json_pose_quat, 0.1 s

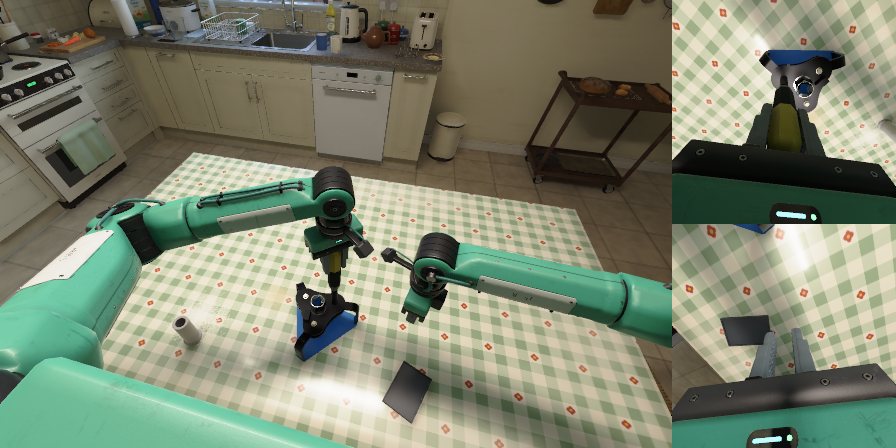R 483 -77 172, -1 1 -100, 96 -27 -1, 19. L 507 117 264, -1 -1 -100, -64 77 0, 29. Head 14 46. Camera 133 20 799, 67 17 -72, 24 -97 0
{"right": {"position": [0.483, -0.077, 0.172], "rotation": [0.005, -0.797, -0.604, 0.001], "gripper": 0.019}, "left": {"position": [0.507, 0.117, 0.264], "rotation": [0.007, 0.337, -0.941, 0.001], "gripper": 0.029}, "head": [0.245, 0.803]}

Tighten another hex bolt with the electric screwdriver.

{"right": {"position": [0.483, -0.076, 0.172]}, "left": {"position": [0.506, 0.116, 0.263], "rotation": [0.007, 0.337, -0.942, 0.002], "gripper": 0.000}}
